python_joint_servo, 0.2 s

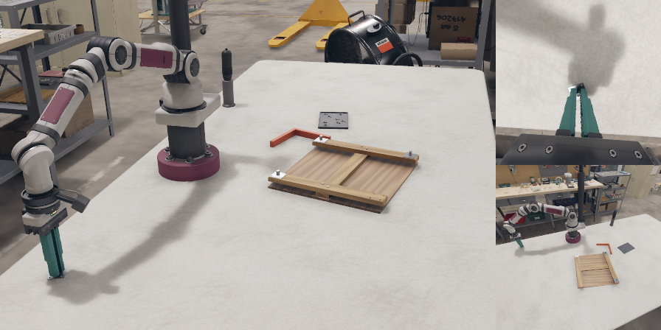R joints 96 65 58 -18 66 66, -56 -534 776, 0 0 -100, 0 -100 0, 7. Camera 624 -1317 1419, -30 86 -41, 95 31 -4
arm.servo_j([1.676, 1.140, 1.014, -0.318, 1.158, 1.151])
arm.gripper.move(0.007)

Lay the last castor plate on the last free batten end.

arm.servo_j([1.676, 1.136, 1.016, -0.319, 1.162, 1.149])
arm.gripper.move(0.000)
